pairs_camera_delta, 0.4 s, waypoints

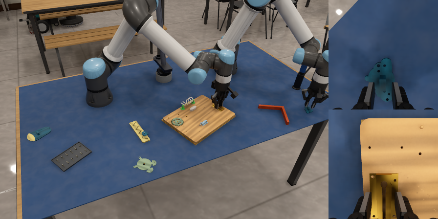R 291 -32 1444, 0 78 62, -74 42 -53, 30. L 783 -32 1456, -2 78 63, -95 -21 24, 22. Camera 925, 1 -78 -63

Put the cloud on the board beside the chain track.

R: position x=+0 y=+0 z=+0 | L: position x=-1 y=+11 z=+8 rotation rx=-0.1 ry=+0.1 rz=-0.1
